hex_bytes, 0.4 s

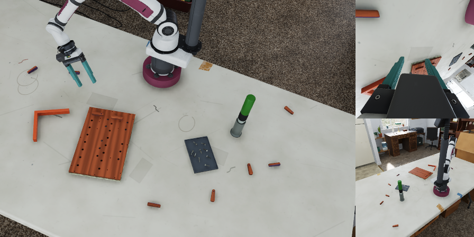R -247 1189 986, 44 82 -37, 87 -49 -4, 58. Camera 1255, 9 82 57, 99 -11 0

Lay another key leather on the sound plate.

AEE5985F2B6C3FA58E472
